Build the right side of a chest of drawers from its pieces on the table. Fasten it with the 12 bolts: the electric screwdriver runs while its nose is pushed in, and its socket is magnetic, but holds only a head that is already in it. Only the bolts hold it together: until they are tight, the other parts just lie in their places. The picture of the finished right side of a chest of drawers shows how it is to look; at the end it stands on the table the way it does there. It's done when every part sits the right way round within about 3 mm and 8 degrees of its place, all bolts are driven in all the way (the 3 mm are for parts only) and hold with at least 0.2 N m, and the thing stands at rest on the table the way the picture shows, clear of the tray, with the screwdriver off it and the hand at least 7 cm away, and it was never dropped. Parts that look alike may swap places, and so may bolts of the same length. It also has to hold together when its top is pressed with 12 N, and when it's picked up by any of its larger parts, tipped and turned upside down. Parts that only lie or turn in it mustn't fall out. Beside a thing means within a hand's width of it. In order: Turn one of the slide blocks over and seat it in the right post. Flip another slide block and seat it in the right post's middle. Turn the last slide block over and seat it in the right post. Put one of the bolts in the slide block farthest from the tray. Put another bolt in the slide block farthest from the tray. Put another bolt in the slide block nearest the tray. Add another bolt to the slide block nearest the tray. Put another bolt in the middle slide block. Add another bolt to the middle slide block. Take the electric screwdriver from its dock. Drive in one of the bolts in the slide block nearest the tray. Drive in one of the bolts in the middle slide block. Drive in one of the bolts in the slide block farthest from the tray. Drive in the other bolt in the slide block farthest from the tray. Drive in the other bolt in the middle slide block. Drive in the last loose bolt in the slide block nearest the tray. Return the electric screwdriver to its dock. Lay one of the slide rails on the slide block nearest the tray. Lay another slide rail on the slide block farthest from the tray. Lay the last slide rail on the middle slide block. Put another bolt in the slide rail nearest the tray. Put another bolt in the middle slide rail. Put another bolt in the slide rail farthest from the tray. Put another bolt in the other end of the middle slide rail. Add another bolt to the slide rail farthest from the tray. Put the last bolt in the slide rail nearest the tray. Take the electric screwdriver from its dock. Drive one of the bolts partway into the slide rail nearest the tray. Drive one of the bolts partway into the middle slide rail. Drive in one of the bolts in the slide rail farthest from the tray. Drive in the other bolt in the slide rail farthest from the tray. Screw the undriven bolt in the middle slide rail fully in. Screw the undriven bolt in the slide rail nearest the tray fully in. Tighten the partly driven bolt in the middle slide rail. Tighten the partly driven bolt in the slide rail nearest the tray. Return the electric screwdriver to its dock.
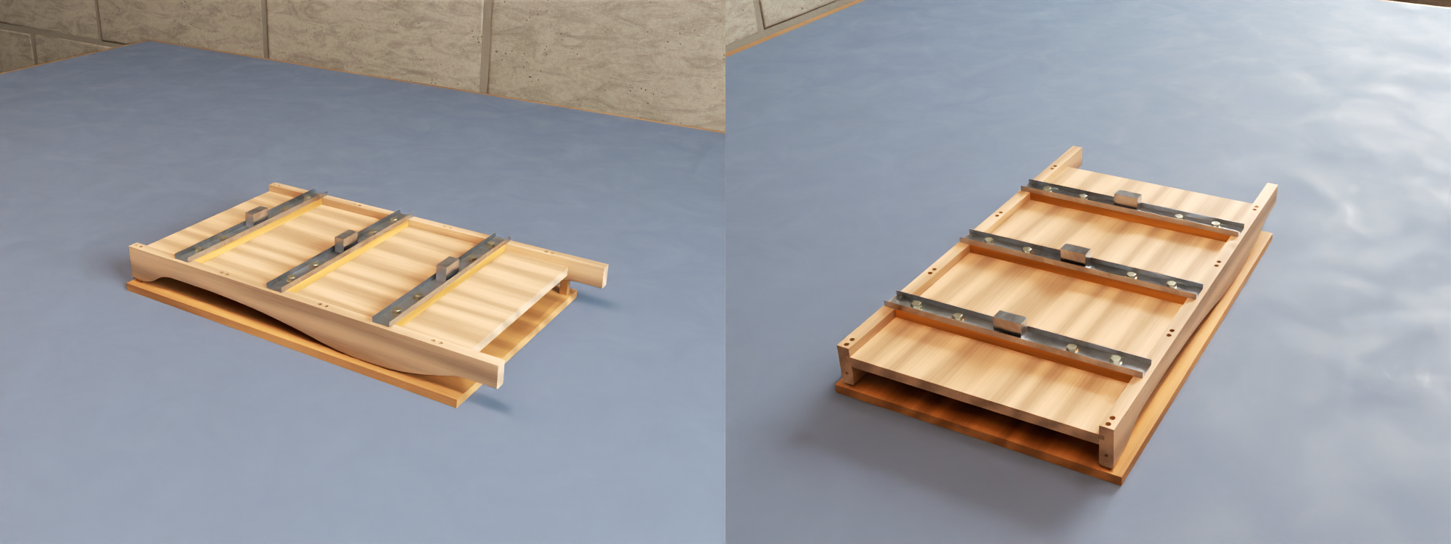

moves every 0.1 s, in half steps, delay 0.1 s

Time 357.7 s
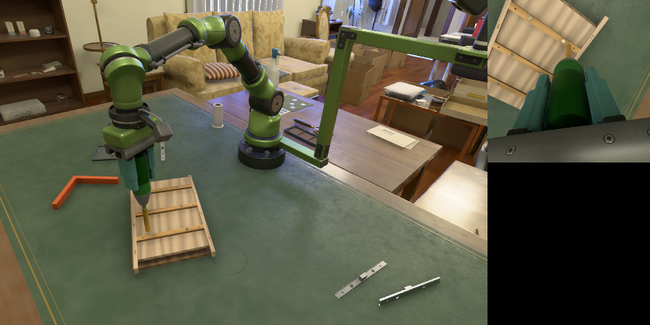C532 R455594379500600500456500410038e491531448

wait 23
R503500499502500501500
R509504496506500501500
R513508494510500503500
R516510493511500502500
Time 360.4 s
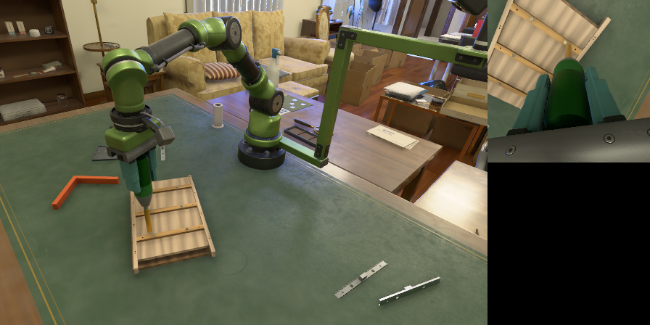C532 R456594379500600502456502410038e491532447

R513510494509500501500
R506510497
R503508499
R500506500
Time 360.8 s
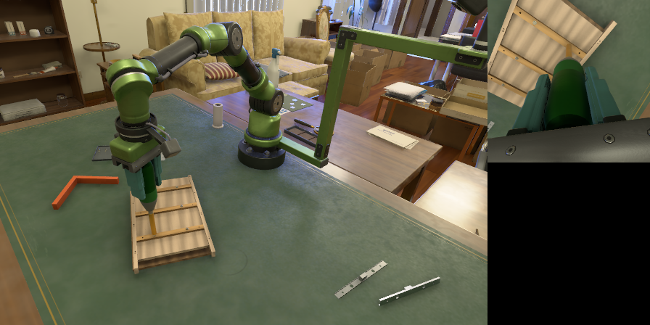C532 R459597378498600508456507410038e492535443

R500506500
R499508502
R499510502
R499510502
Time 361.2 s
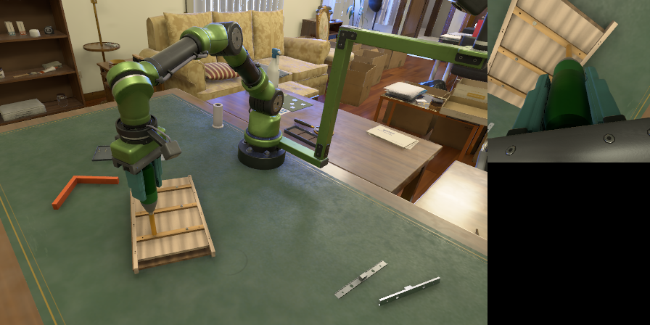C532 R459598378499600508456507411038e492534443

R501512503
R500512504497500501500
R499510506496500500500
R498508508494500499500
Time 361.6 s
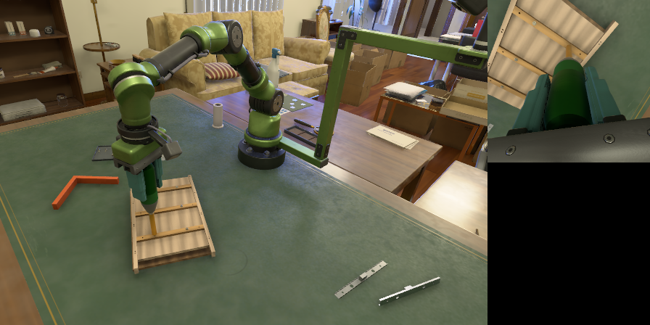C532 R459598378498600507456506410038e492534444

R499508506
R499510506497500498500
R499510506496500500500
R499510509496500500500
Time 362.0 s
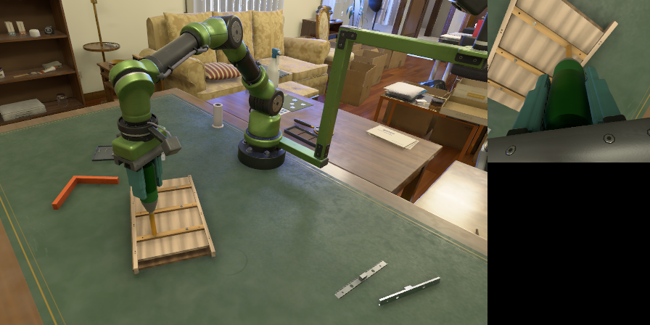C532 R459599380500600503456503410038e492532447

R498510508496500500500
R499510506
R500510504500500500500
hold
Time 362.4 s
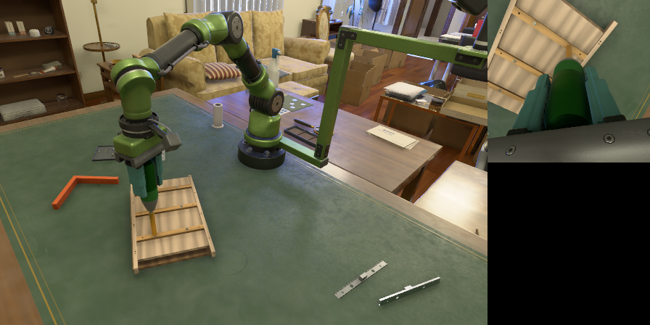C532 R459599381500600500456500410038e492530450

hold
hold
hold
hold
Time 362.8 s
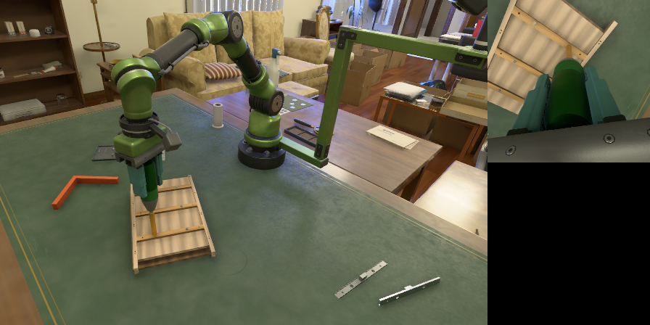C532 R459599381500600500456500410038e492529450

hold
hold
hold
hold
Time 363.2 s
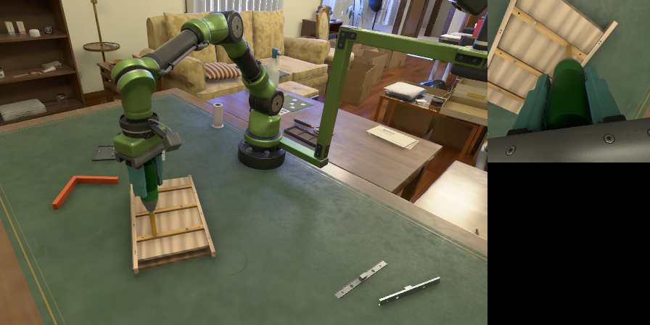C532 R459599381500600500456500410038e492529450

hold
R499510502
hold
R499510502
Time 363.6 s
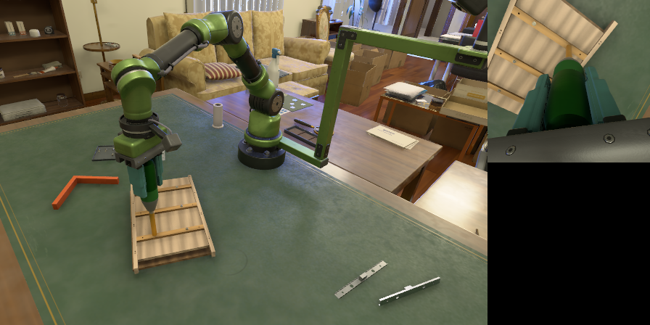C532 R458599381500600500456500410038e492529450

R499512502
hold
hold
R501512503
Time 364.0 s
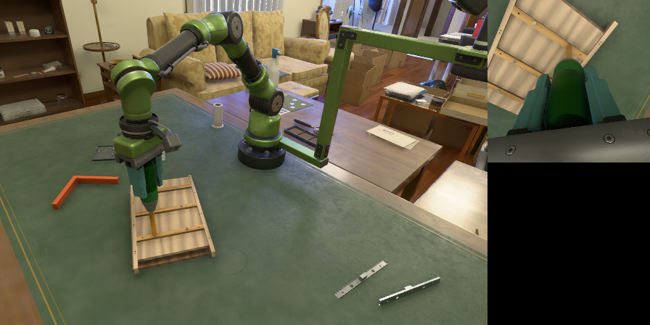C532 R458599381500600500456500410038e492530450

hold
hold
hold
hold
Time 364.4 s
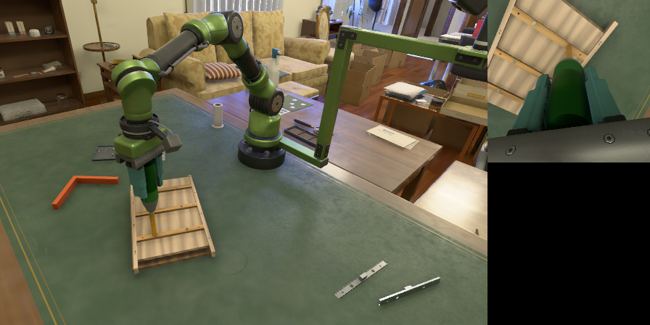C532 R459599381500600500456500410038e492529450

R499510502
hold
hold
hold
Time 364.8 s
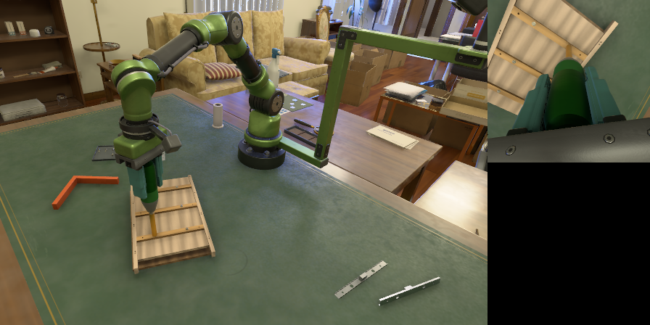C532 R458599381500600500456500410038e492530450

R501510503500502500500
hold
hold
hold
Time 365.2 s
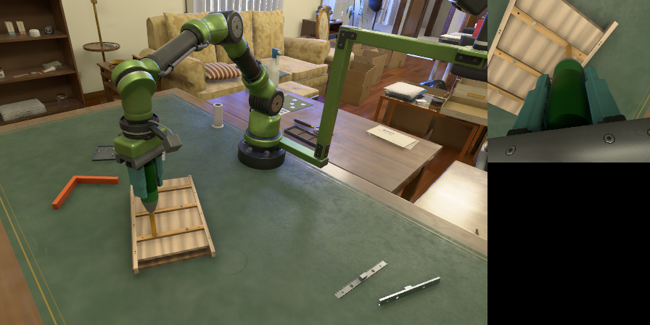C532 R458600381500600500456500410038e492529450

hold
hold
hold
hold
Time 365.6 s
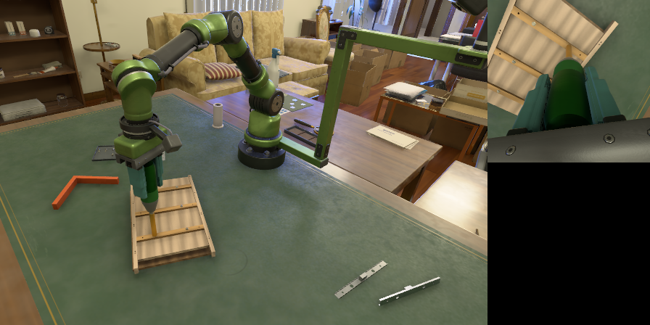C532 R458600381500600500456500410038e492529450

hold
hold
hold
hold
R499508502
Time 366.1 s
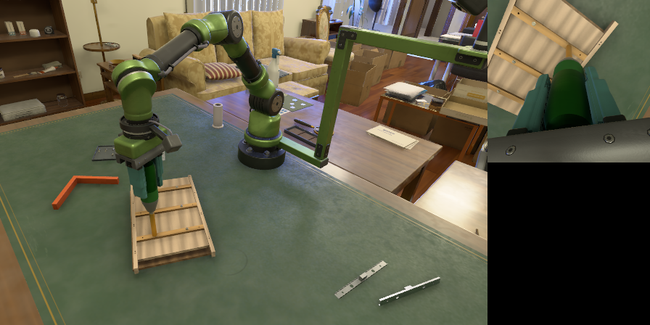C532 R458600381500600500456500410038e492529450

R496506507498500496500e488500512
R494504510494500494500
R492504514491500495500
R491506516490500494500
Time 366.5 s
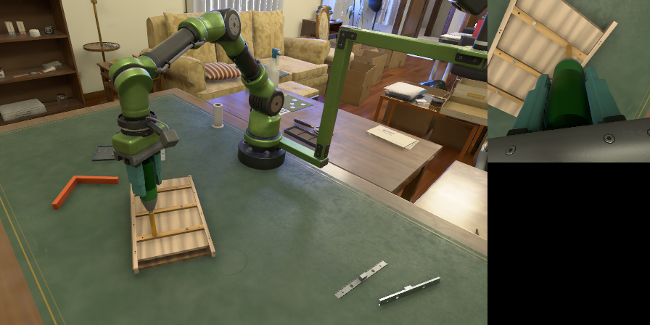C532 R458599382503600496456497410038e491529452

R489506519487500490500
R488506521485500489500
R488506521485500489500
R485508521485500489500
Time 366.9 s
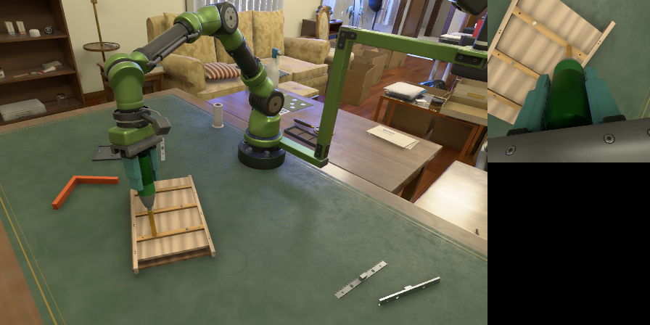C532 R455599386510598484456490411038e489526459

R487508522485500489500
R488508521485500489500
R488508521485500489500
R489508519487500490500
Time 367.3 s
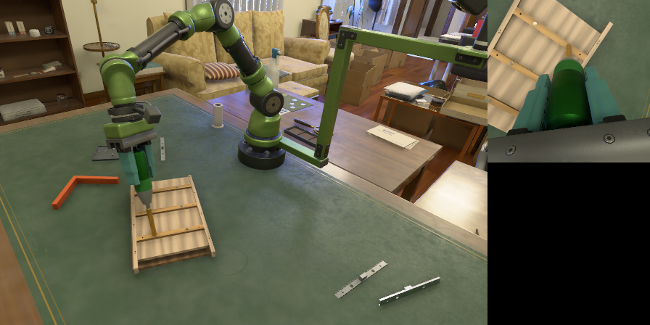C532 R452600390519594472454483413038e486525466

R490510517487500490500
R491508516489500491500
R493500512491500495500
R496490507498500499500
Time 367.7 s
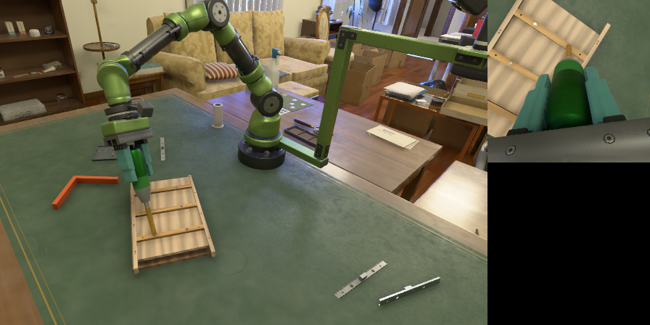C532 R450602394526589462453477415038e482525472

R496476507505500503500
R495466509514500508500
R497466512526502515500
R495470516535502523500
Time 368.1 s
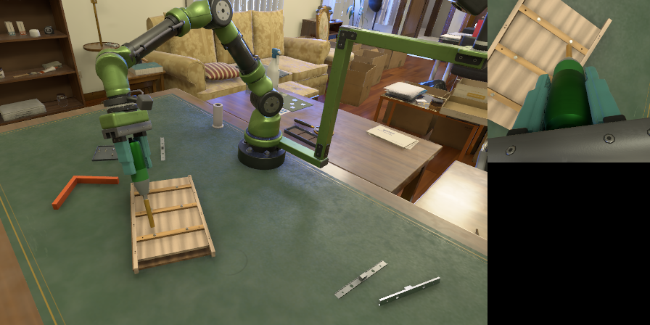C532 R449597396522592469454481413038e484524472

R495480516538500527500
R496488514536498526500
R498494511527498518500
R499498506516500512500
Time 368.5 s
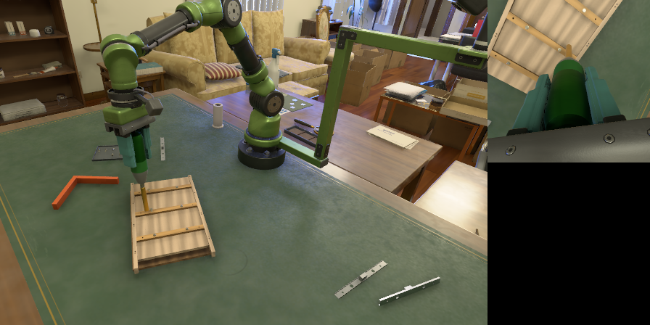C532 R448594399504600495456497410038e490522465

R498498503
hold
R500498500500500500500
hold
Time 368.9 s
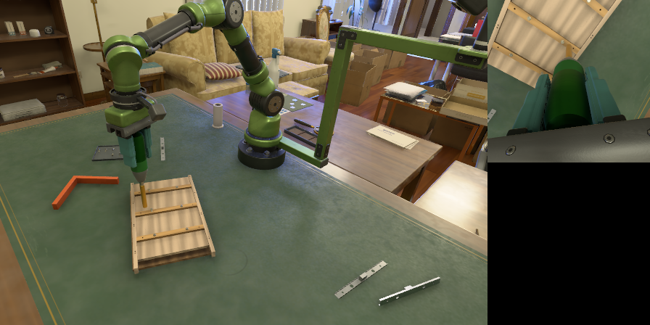C532 R448594400500600500456500410038e492523463

hold
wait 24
R505500503
R510504506
R514506508
